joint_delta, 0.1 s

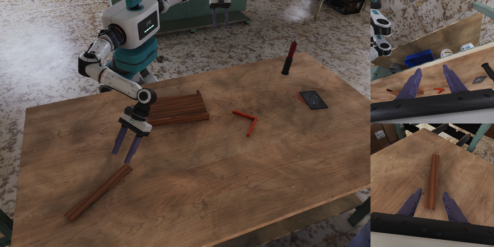R joints 116 67 -127 68 -117 91 -77, 432 -724 864, -16 -65 -74, -97 24 0, 62. L joints 48 83 -24 97 114 -89 -44, 445 388 940, 29 -50 -82, 87 50 0, 62. Torso joints 222. Base. Camera 939 -1209 1693, -30 64 -70, 91 43 0

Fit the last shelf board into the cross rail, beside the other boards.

R474511552476500501467500 L494504498502502507497500 T503 B500500500
